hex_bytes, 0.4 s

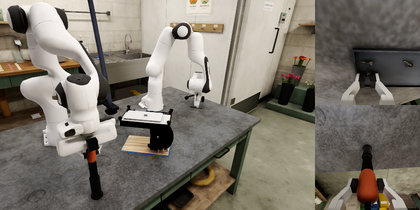R -236 441 552, 0 100 1, 81 0 59, 34. L 345 633 1425, 7 100 -1, 29 -1 96, 9. Camera 649, 1 41 91, 100 -2 0

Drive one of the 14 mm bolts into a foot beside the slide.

800800800800800800FF8800800800800800800FFC
